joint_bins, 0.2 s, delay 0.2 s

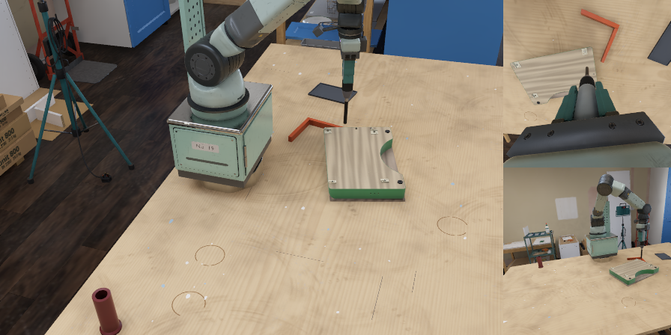R joints 9 45 70 122 -55 55 77, 287 241 994, 1 0 -100, -28 96 0, 32. Camera 557 -1236 1749, -30 76 -58, 94 34 -5

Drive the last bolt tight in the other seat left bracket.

125 131 123 130 124 123 130 62
